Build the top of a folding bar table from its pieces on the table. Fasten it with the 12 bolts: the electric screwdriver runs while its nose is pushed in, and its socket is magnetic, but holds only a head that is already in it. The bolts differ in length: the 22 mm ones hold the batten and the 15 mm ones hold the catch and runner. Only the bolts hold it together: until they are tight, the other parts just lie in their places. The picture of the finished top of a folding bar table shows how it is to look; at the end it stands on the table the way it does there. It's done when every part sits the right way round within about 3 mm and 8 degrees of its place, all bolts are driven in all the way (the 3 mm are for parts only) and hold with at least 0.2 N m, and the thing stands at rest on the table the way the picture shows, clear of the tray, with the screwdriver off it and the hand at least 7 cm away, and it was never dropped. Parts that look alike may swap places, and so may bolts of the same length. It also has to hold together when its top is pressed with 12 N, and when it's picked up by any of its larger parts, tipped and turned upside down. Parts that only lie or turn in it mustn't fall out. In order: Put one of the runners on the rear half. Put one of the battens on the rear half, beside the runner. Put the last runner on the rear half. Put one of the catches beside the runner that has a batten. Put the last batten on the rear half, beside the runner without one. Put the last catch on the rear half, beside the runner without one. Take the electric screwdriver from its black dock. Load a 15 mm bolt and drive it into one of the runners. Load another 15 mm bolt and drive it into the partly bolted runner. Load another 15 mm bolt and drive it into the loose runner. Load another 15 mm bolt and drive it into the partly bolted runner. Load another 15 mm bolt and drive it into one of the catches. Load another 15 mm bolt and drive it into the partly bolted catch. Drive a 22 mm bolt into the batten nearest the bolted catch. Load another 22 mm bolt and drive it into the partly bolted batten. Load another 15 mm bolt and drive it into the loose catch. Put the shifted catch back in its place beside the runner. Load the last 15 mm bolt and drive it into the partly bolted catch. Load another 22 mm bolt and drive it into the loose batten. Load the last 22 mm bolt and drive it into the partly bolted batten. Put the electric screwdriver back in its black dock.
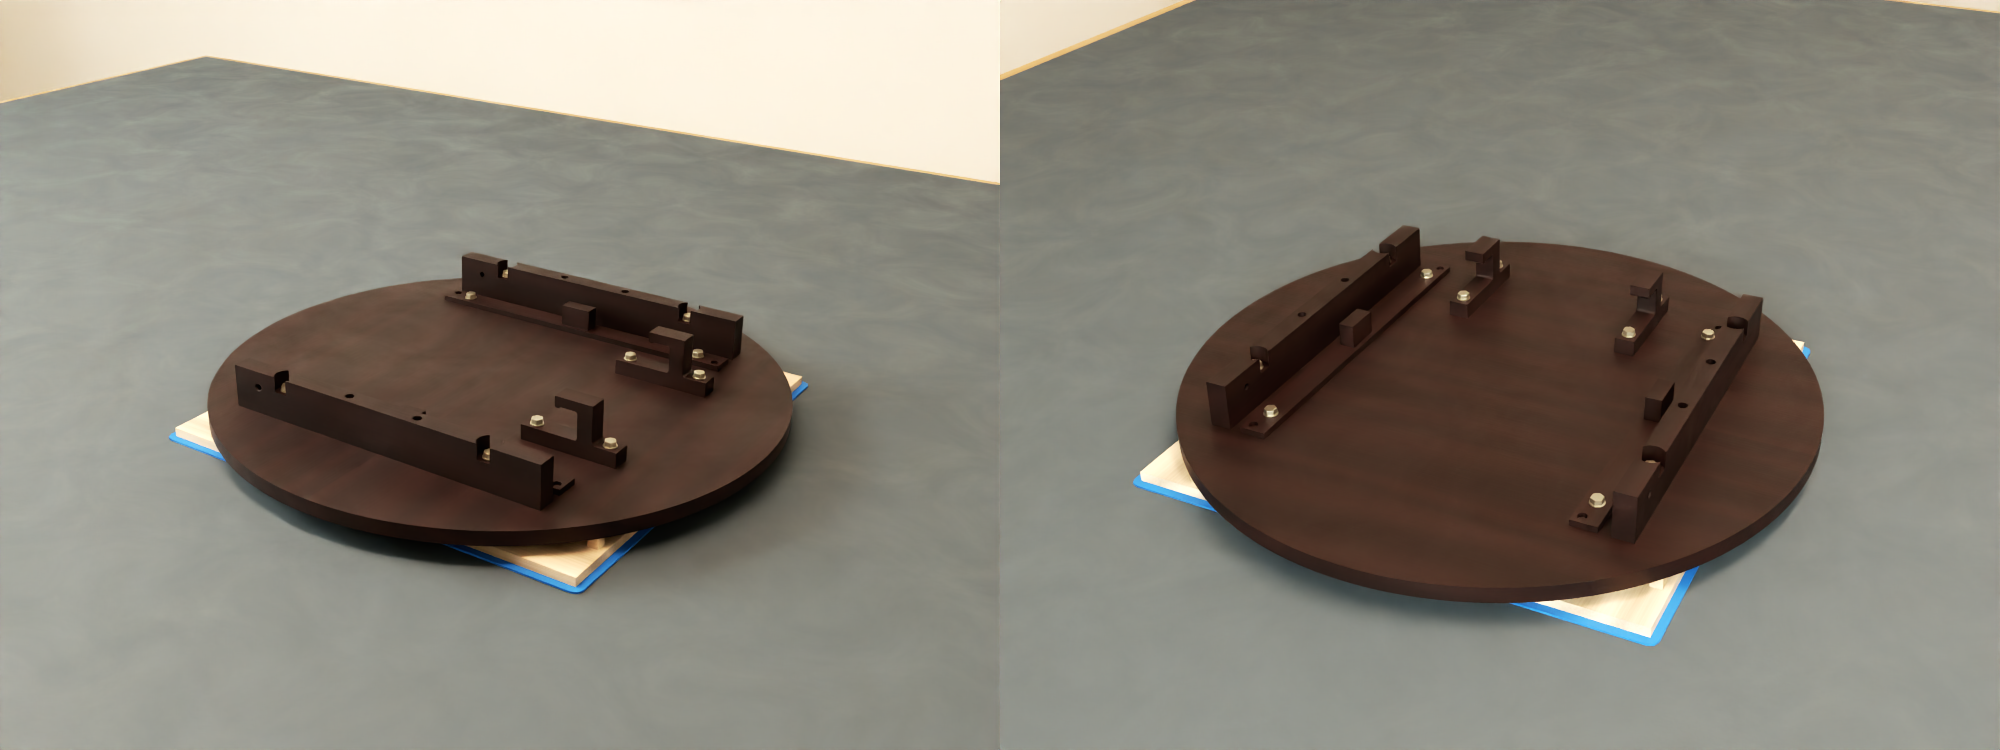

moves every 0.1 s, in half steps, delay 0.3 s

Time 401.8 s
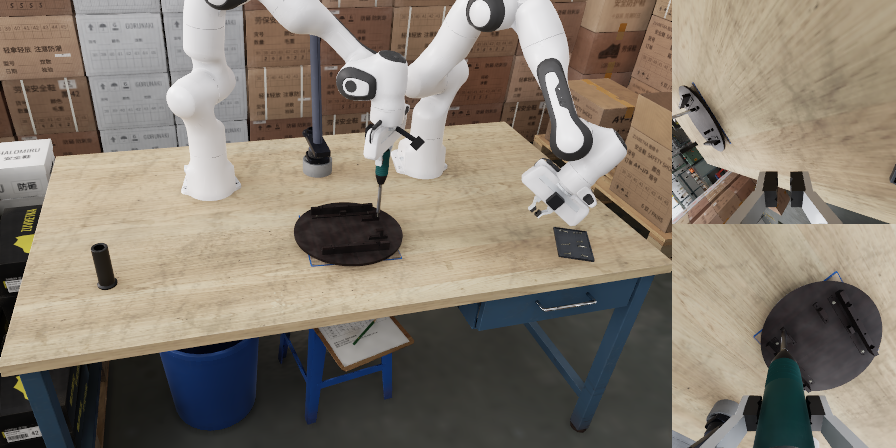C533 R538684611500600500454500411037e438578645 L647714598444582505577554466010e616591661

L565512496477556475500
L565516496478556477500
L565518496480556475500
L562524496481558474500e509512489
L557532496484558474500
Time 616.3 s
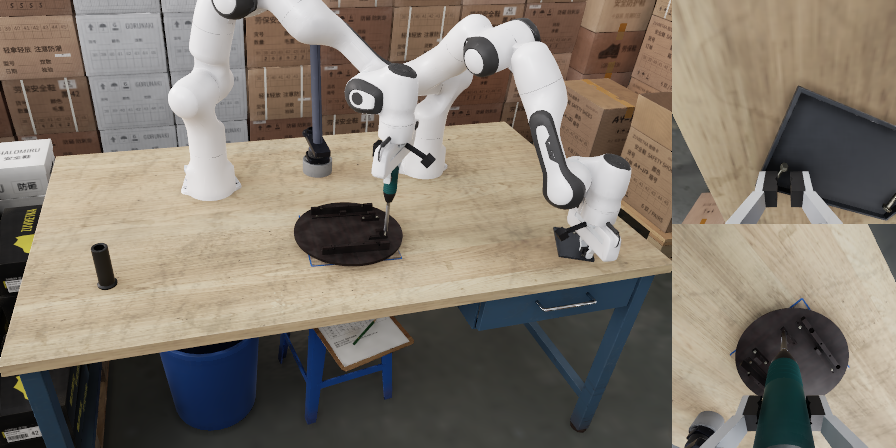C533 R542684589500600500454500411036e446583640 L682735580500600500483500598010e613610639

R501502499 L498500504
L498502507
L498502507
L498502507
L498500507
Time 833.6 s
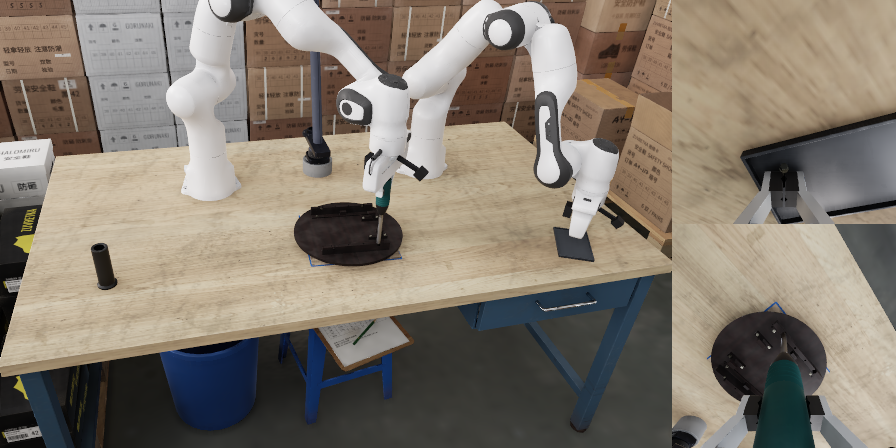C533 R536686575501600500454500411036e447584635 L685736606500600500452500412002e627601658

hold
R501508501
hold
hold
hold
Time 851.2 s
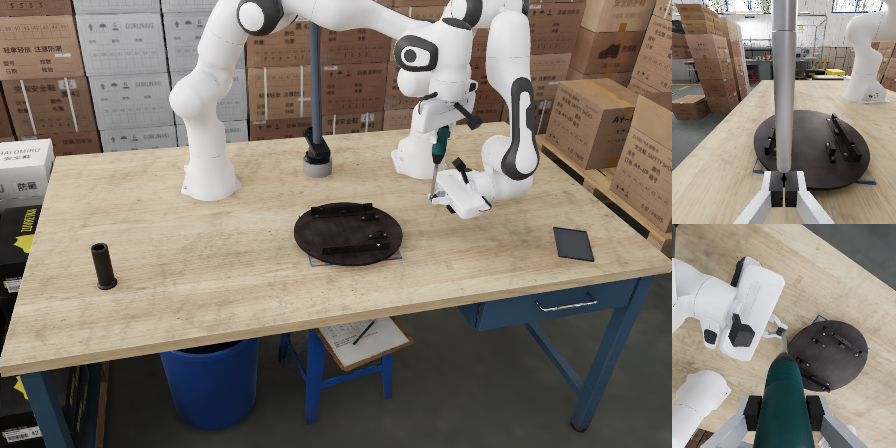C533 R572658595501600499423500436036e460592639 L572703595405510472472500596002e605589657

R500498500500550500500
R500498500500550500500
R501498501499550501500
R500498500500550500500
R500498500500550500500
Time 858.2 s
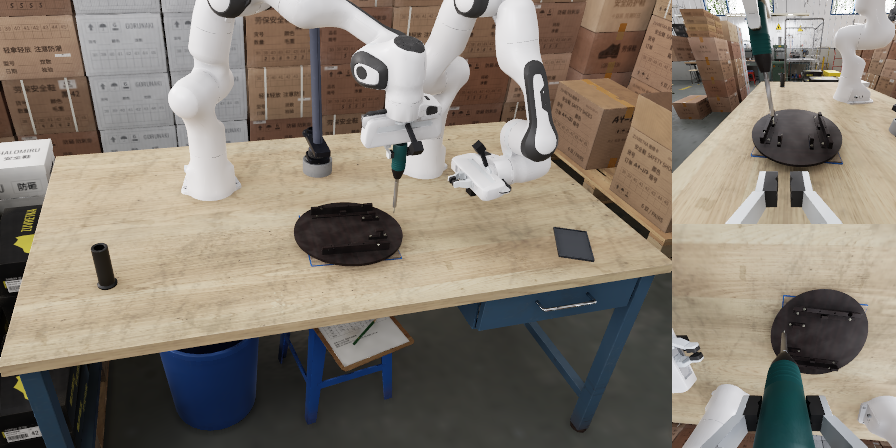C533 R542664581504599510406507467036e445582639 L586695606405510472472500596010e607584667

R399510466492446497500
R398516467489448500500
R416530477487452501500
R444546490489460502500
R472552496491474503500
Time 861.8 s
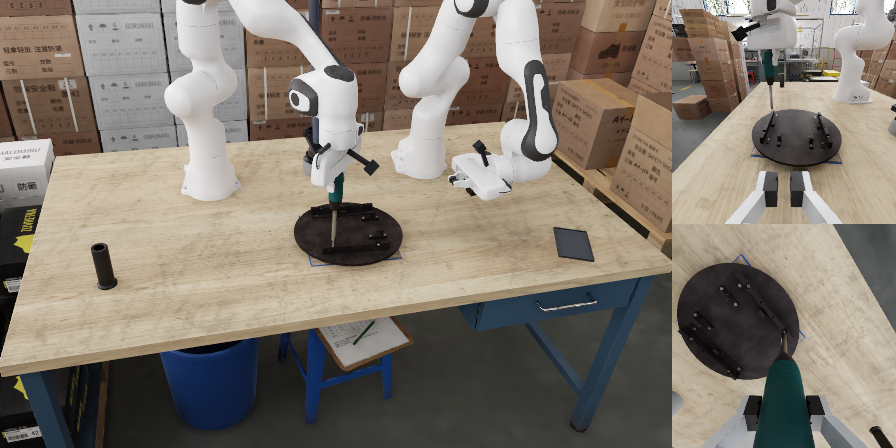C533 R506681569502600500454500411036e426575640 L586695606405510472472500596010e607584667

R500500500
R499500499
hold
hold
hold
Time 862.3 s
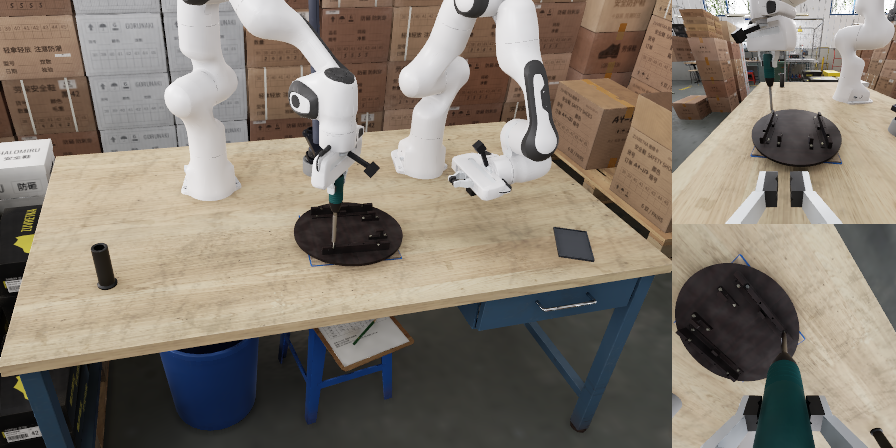C533 R506682569502600499454500411036e427576640 L586695606405510472472500596010e607584667

R501500501
hold
R500500500
hold
hold
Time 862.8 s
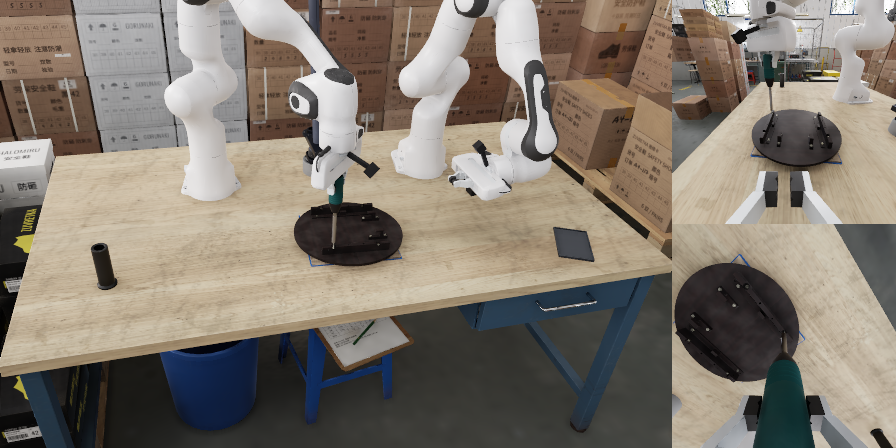C533 R506682569502600500454500411036e427576640 L586695606405510472472500596010e607584667

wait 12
R500502500
R500506500
R499508501
R499508501
R499508501
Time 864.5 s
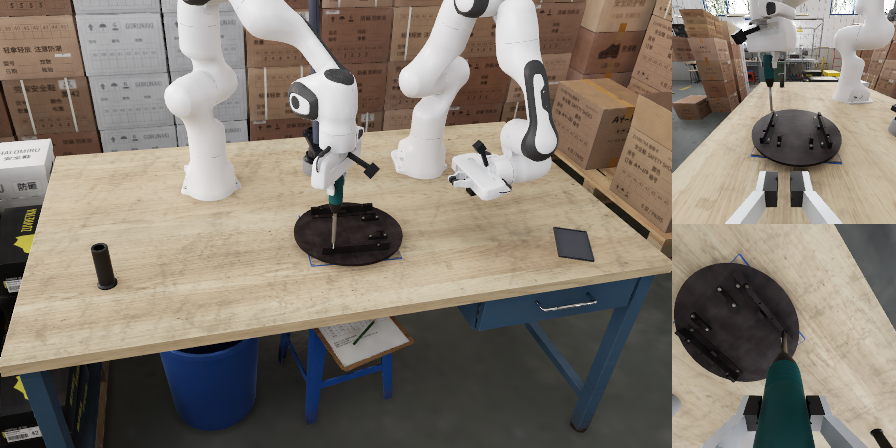C533 R506683569502600500454500411036e427576640 L586695606405510472472500596010e607584667

R500508503
hold
R500502500
R500502500
R500502500
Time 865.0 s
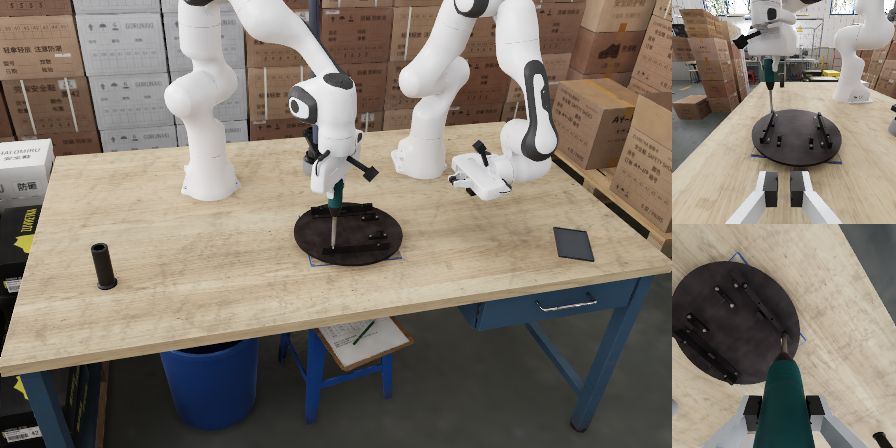C533 R506685569502600499454500411036e428576639 L586695606405510472472500596010e607584667

R499502501
R499504501
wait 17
R500506500
hold
R500506500
R500506500
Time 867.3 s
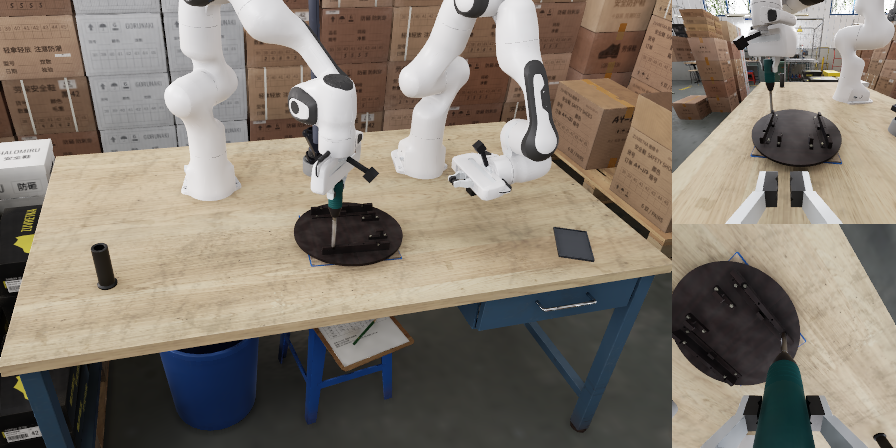C533 R506686569502600499454500411036e429576639 L586695606405510472472500596010e607584667

hold
R500508500
hold
hold
R499506501
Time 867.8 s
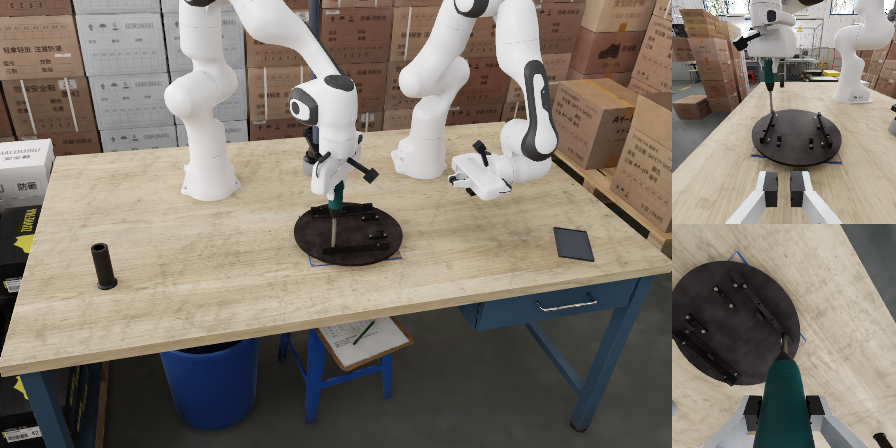C533 R506686569502600500454500411036e429576639 L586695606405510472472500596010e607584667

hold
R497508500
hold
hold
R499508501
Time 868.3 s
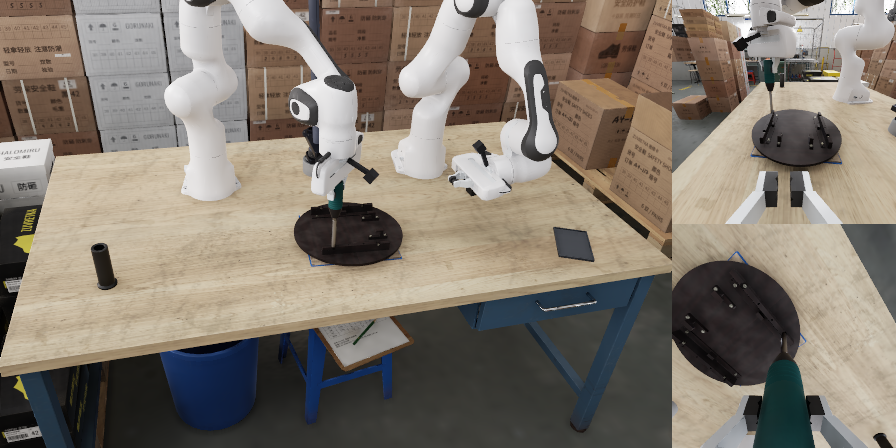C533 R506686569502600499454500411036e429576639 L586695606405510472472500596010e607584667

R499510501
hold
hold
hold
hold
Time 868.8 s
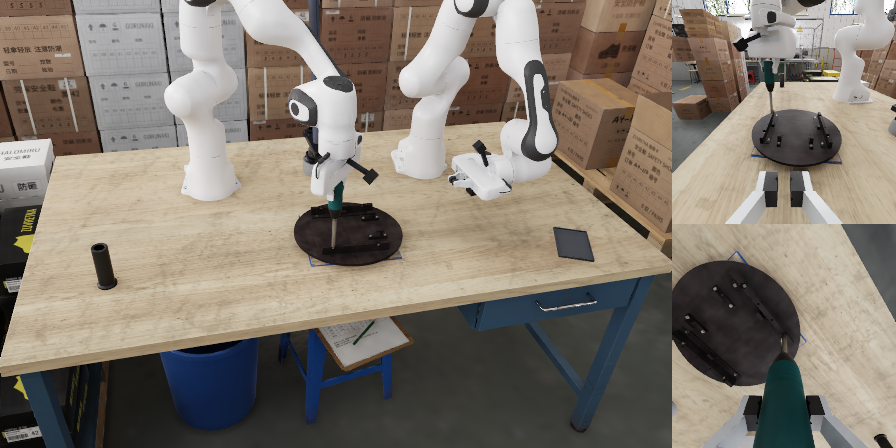C533 R506687569502600500454500411036e429576639 L586695606405510472472500596010e607584667

hold
hold
R499508501
hold
hold
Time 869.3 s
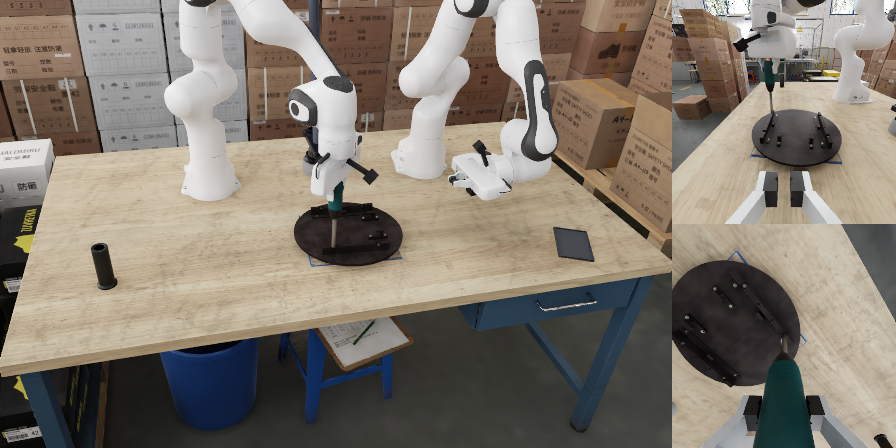C533 R506687569502600500454500411036e429576639 L586695606405510472472500596010e607584667

hold
R500506500
hold
hold
hold
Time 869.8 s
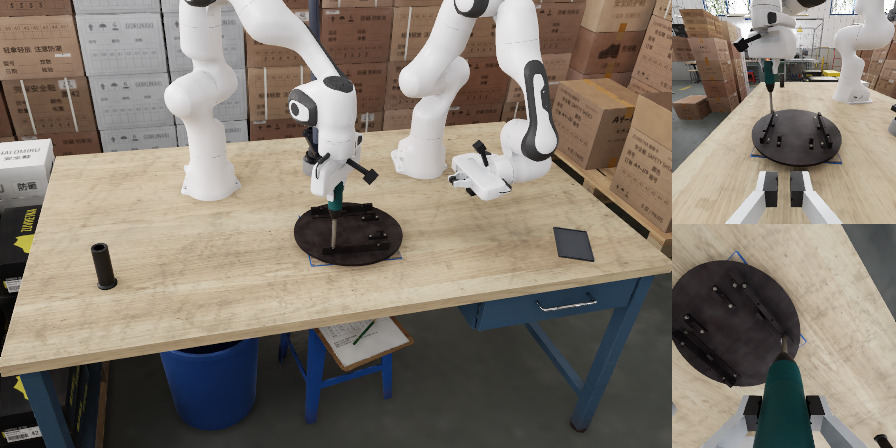C533 R506687569502600499454500411036e429576639 L586695606405510472472500596010e607584667

R499506501
hold
R499508501
hold
hold
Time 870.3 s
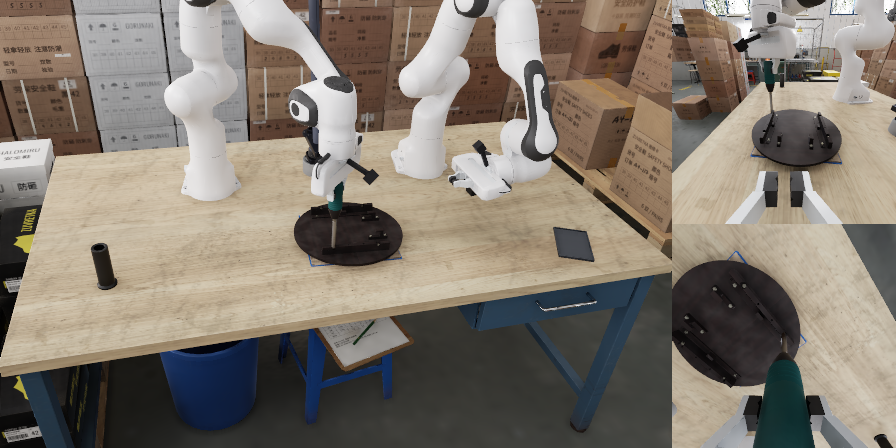C533 R506687569502600499454500411036e429576639 L586695606405510472472500596010e607584667

R500508500
hold
hold
hold
R499508501
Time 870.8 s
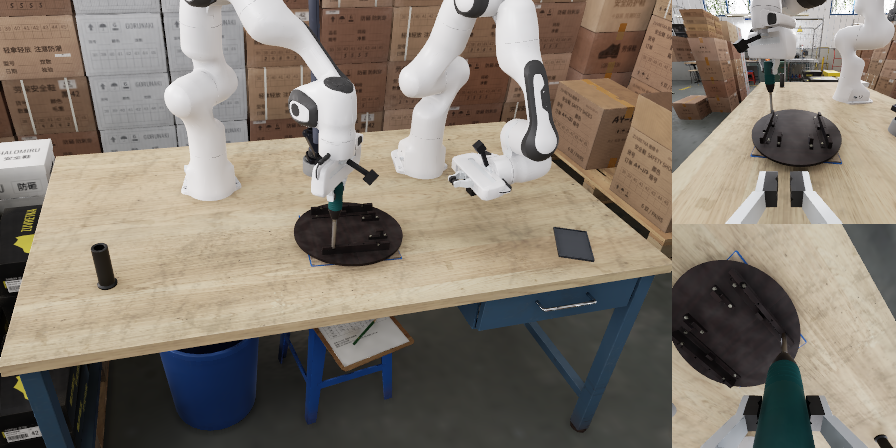C533 R506687569502600499454500411036e430577639 L586695606405510472472500596010e607584667

hold
hold
hold
hold
hold
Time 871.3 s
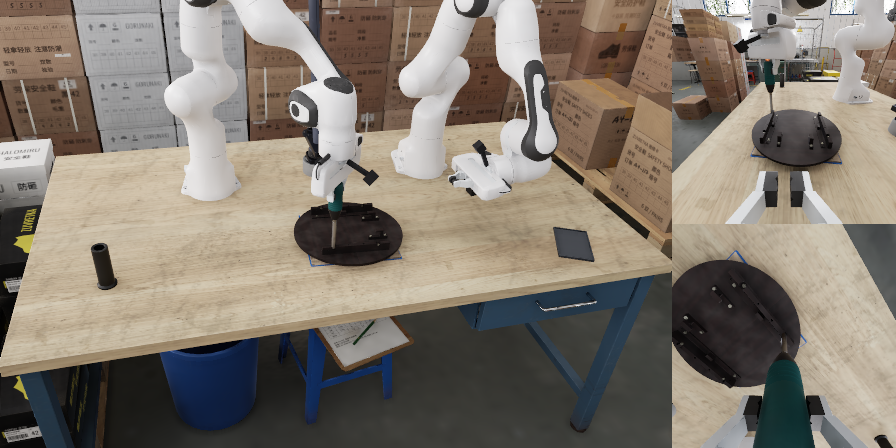C533 R506687569502600499454500411036e430577639 L586695606405510472472500596010e607584667

R500506500
hold
R499506499
hold
hold
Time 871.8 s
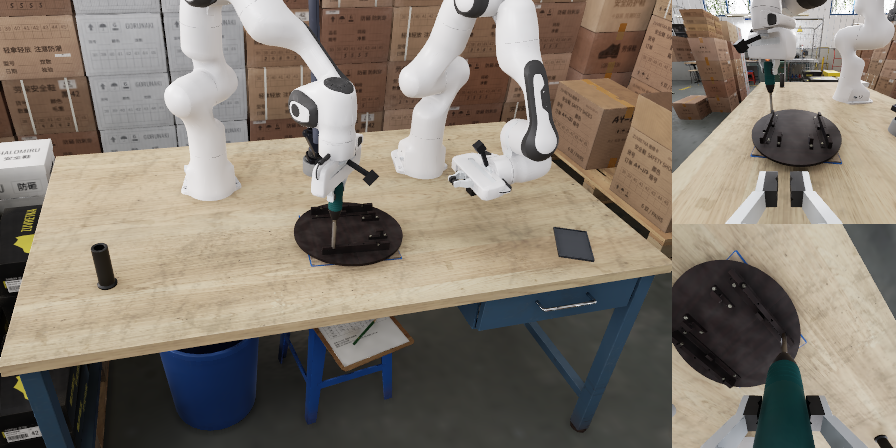C533 R506687569502600499454500411036e430577639 L586695606405510472472500596010e607584667

hold
R500508500
hold
hold
R499506501
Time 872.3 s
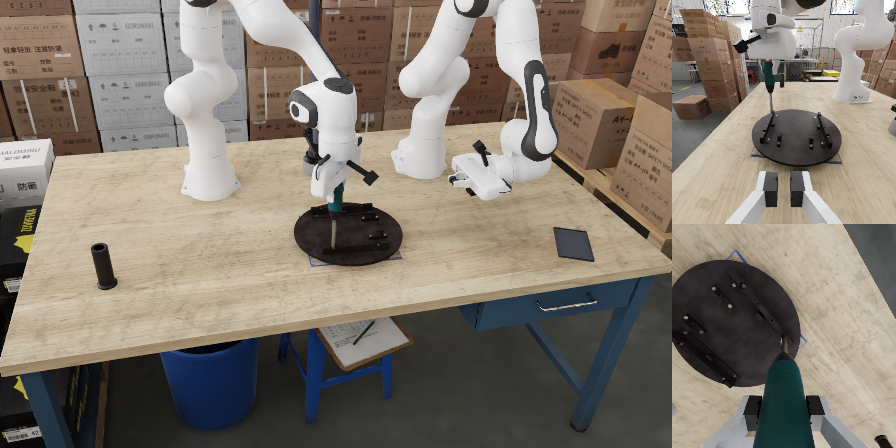C533 R506688569502600500454501411036e430577639 L586695606405510472472500596010e607584667

hold
hold
hold
hold
hold
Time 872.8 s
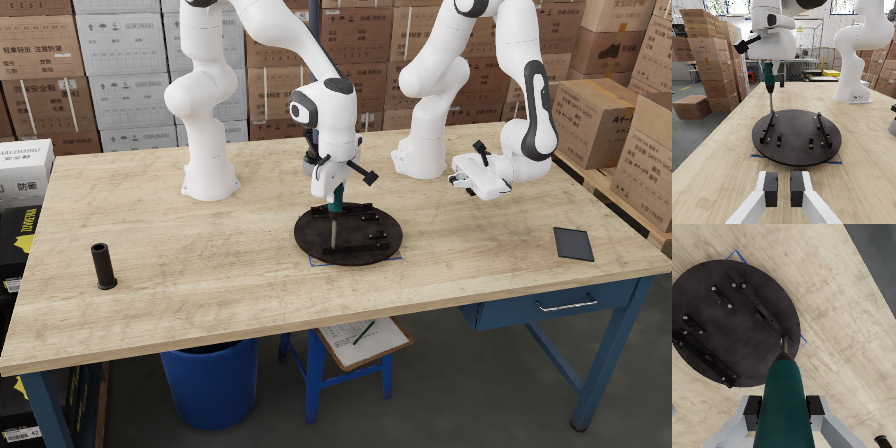C533 R506688569502600499454500411036e430577639 L586695606405510472472500596010e607584667

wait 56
R497498500
R497482500
R493462501
R490440501501504499500
R470434495500508494500
R441444487499514490500
R413456480500518489500e416488527
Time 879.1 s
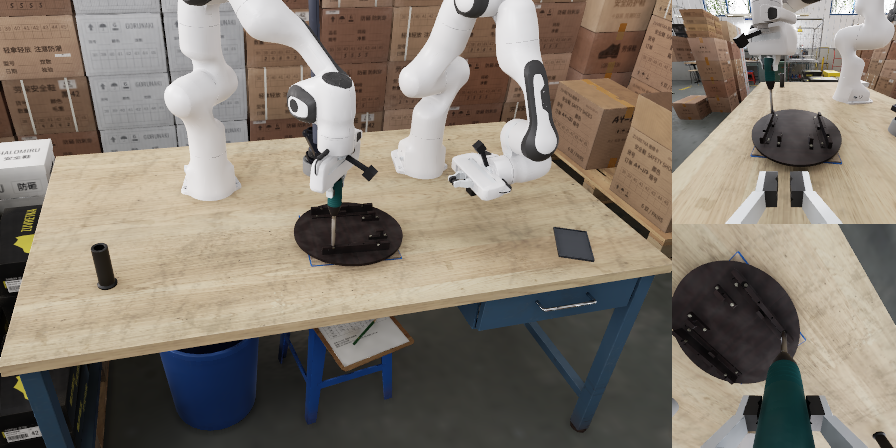C533 R505683569502600499454500411036e428576640 L586695606405510472472500596010e607584667

R399464477502518487500
R396472474502518490500
R395476473503522492500
R395478473502524493500
R393478474502524493500
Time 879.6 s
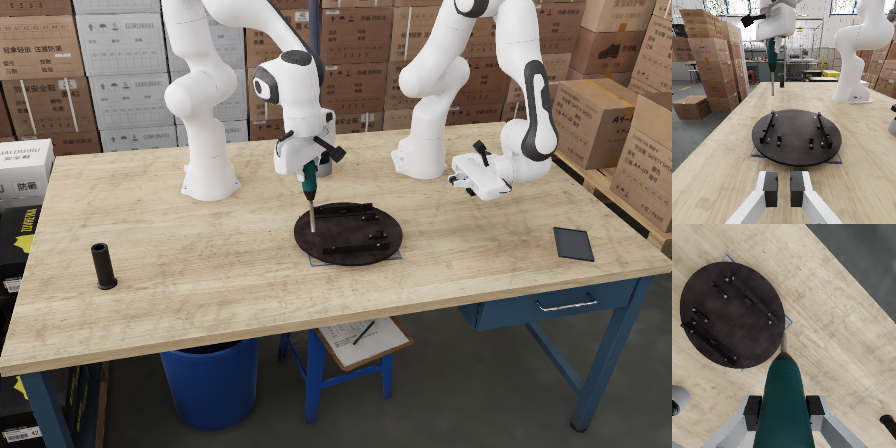C533 R486671565512599499443506418036e409573646 L586695606405510472472500596010e607584667

R395478475503524494500
R392478475504526496500
R390478474506528497500
R389480469506530497500
R392482470506532500500e480506519
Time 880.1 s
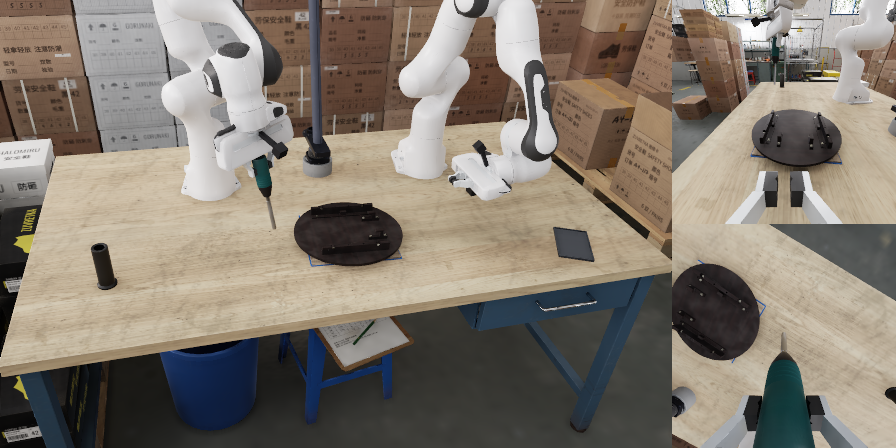C533 R458666559518598498427512432036e393574655 L586695606405510472472500596010e607584667

R393484474507534502500
R395486475507534502500
R393490474506536503500
R392490472507536504500
R392488472505538506500
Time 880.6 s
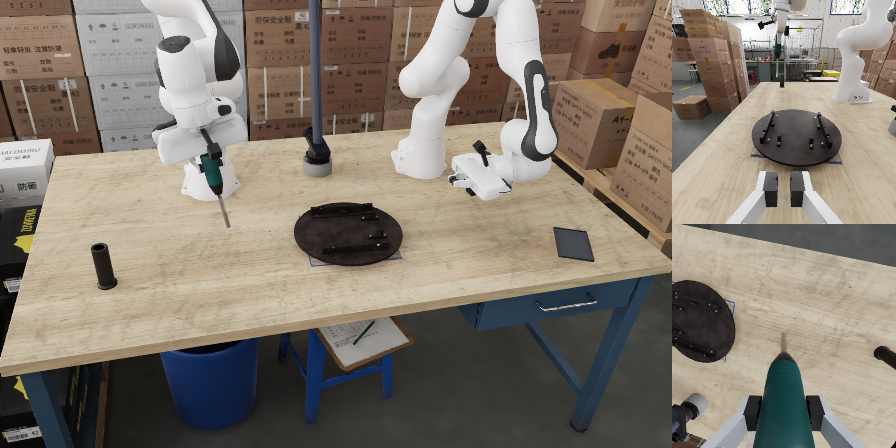C533 R430661552519598498411516456036e387575662 L586695606405510472472500596010e607584667

R392486472507540507500
R393486471507540507500
R392490470505540509500
R389494469504542510500
R391500471505544511500
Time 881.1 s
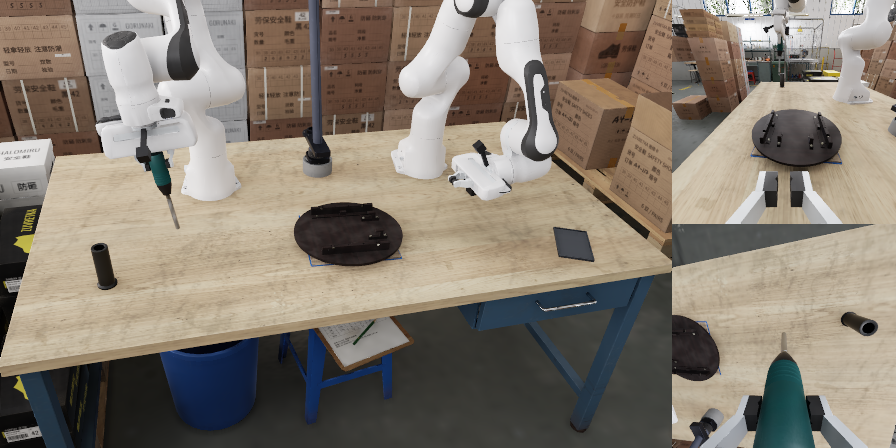C533 R402659545515599498402514490036e389575662 L586695606405510472472500596010e607584667

R389506472504546513500
R402514477504542513500
R427518483502536511500
R458518490501526510500
R479514495498516507500
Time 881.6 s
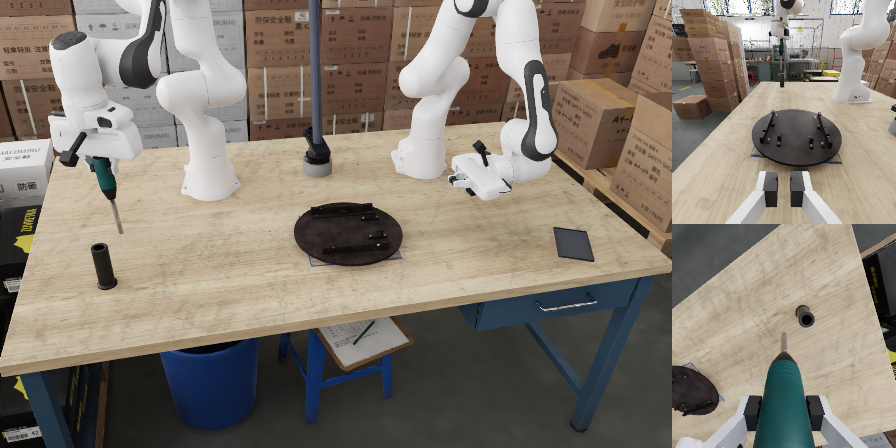C533 R373659538505600498405505529036e395573653 L586695606405510472472500596010e607584667

R493510498
R499504499500502503500
hold
R501498499500500500500
hold
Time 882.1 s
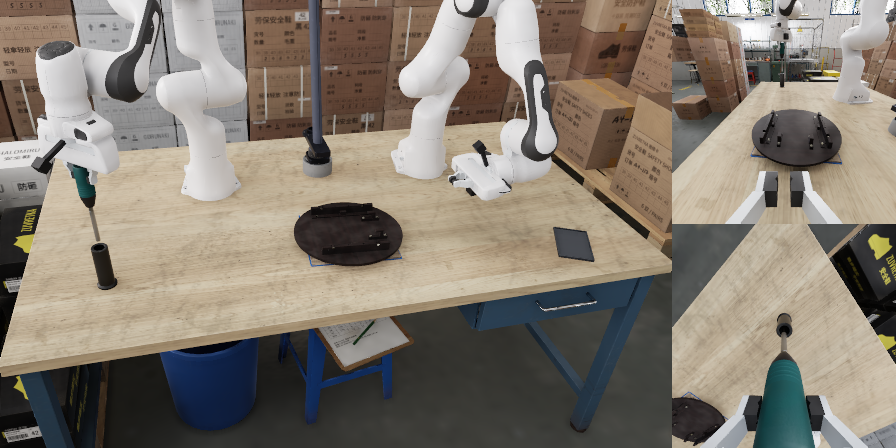C533 R365663537499600498411500545036e397573646 L586695606405510472472500596010e607584667

R500498500
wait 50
R500502500
R500512500
R500528500
R500546503
R498560504
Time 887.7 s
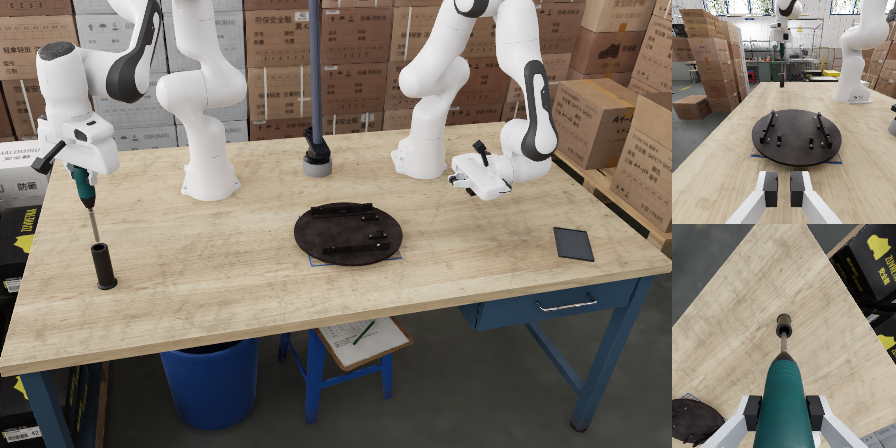C533 R365663536499600498411500545036e398573646 L586695606405510472472500596010e607584667

R497572503
R497572500
R499568499
R500558500
R501550499
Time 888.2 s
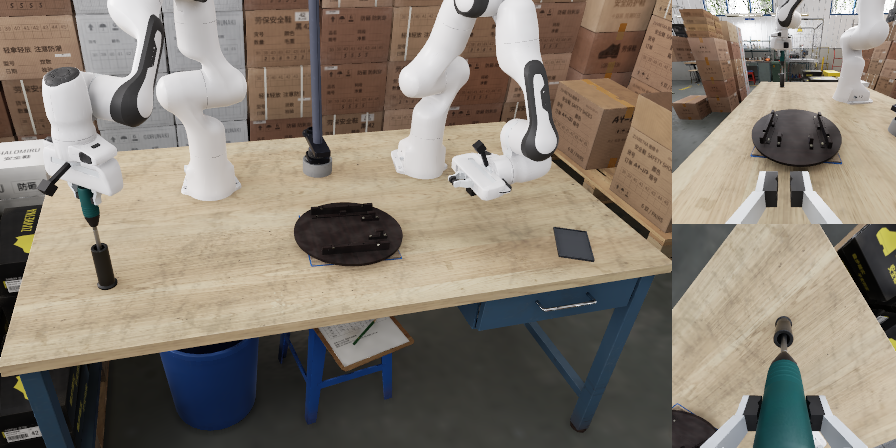C533 R364678537499600499411500545036e400574639 L586695606405510472472500596010e607584667

R500538500
R500528500
R500518500
R504512499e512504486
hold
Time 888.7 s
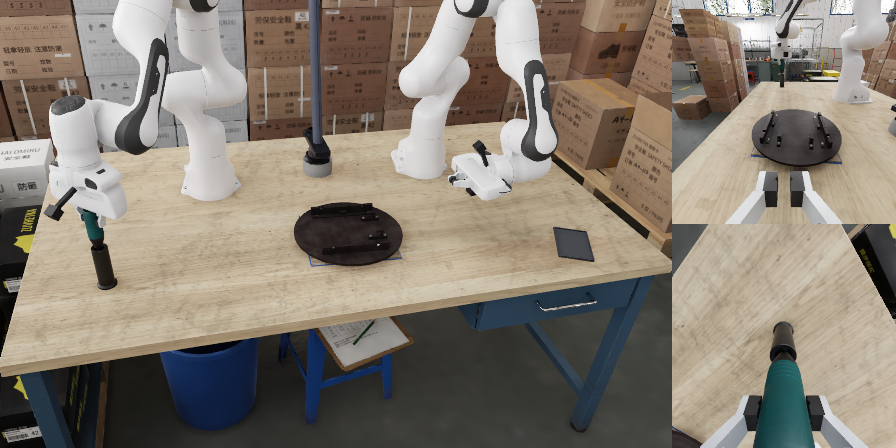C533 R364692537499600499411500545036e405577628 L586695606405510472472500596010e607584667

hold
R500500500
hold
hold
hold
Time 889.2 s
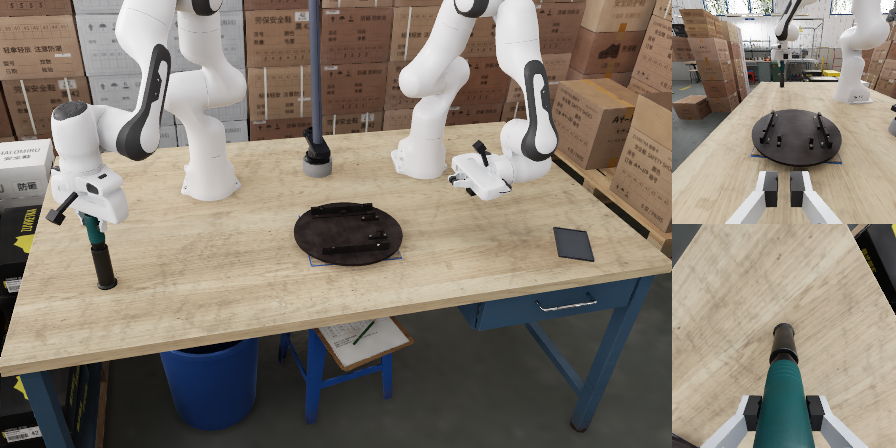C533 R364694536499600498411500545036e407578626 L586695606405510472472500596010e607584667

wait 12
R501500501501500499526
hold
hold
hold
R499498499
R499482499
R499462501
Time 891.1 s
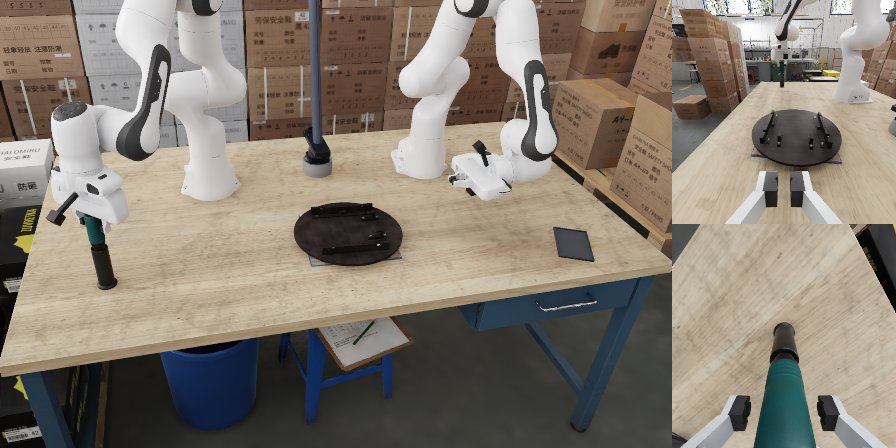C533 R365695536499600499411500545062e407578625 L586695606405510472472500596010e607584667

R501434501499500499500
R503416503497500497500
R501420501
R499442501
R499468501503500500500
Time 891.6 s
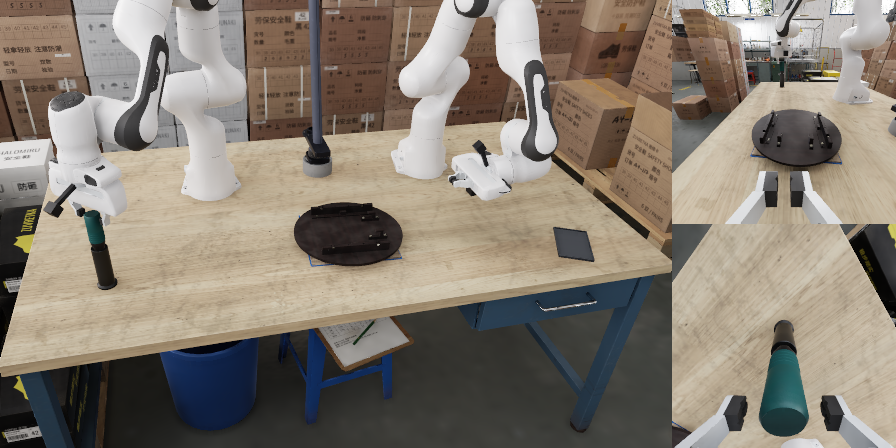C533 R364689537499600499411500545062e404576631 L586695606405510472472500596010e607584667

R499482501503500503500 L500500500
hold
hold
hold
hold
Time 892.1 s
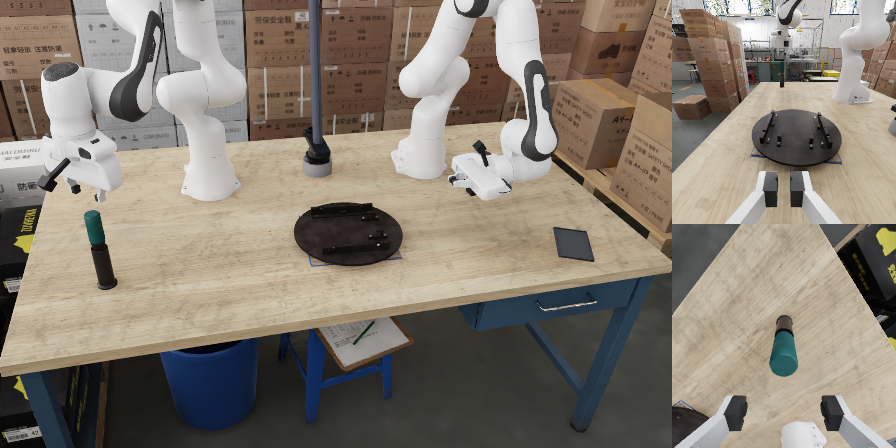C533 R365674537499600498411500545062e399574642 L586695606405510472472500596010e607584667

hold
hold
hold
hold
hold
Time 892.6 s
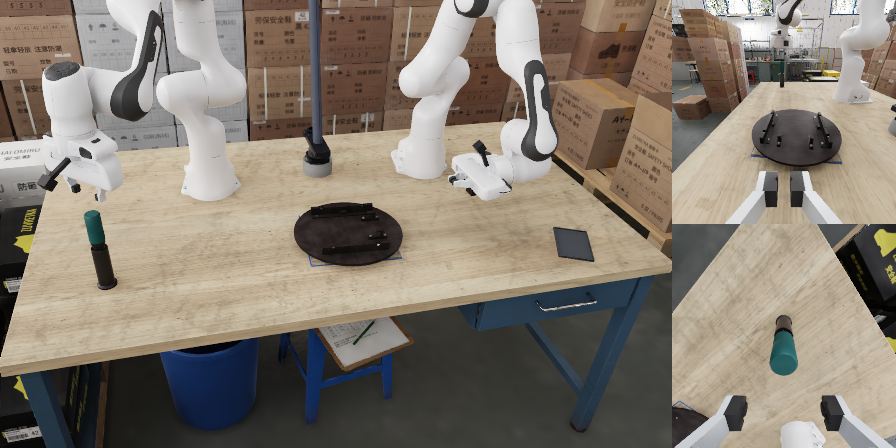C533 R365673537499600499411500545062e399574642 L586695606405510472472500596010e607584667

hold
hold
hold
hold
hold
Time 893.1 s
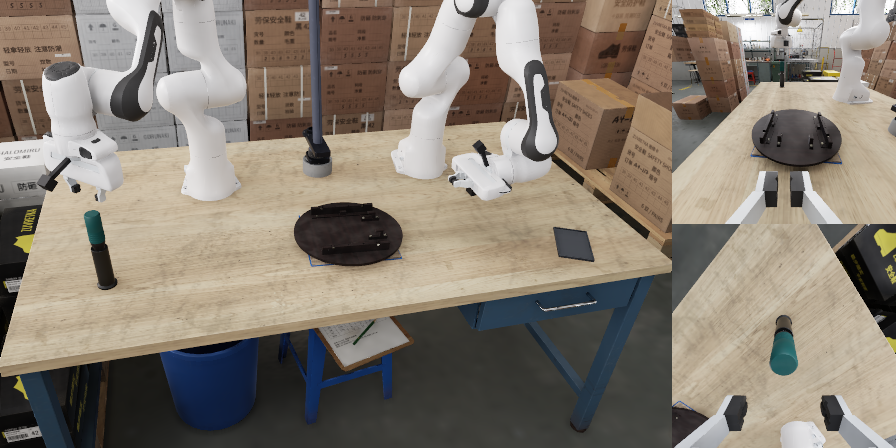C533 R365673537499600499411500545062e399574642 L586695606405510472472500596010e607584667

done
